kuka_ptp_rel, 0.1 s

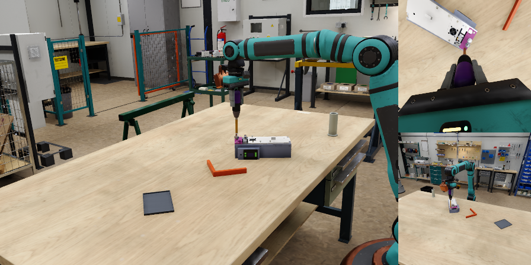R joints 14 14 81 -1 86 12, 777 -180 982, 0 0 -100, 43 90 0, 34. Base. Camera 190 1312 1361, 44 -85 -30, -89 -45 -5

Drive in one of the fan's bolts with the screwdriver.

GRIP(1.2)
